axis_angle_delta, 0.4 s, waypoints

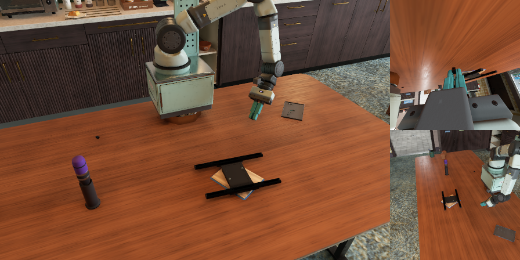R 244 250 834, 39 -55 -74, 81 59 -1, 7. Camera 1099 -329 1505, -76 28 -59, 35 94 -1

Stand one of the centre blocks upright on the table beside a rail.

position: 4.7 -5.3 -1.6; rotation: -0.80 -0.56 -0.21 17.9; gripper: 0.0
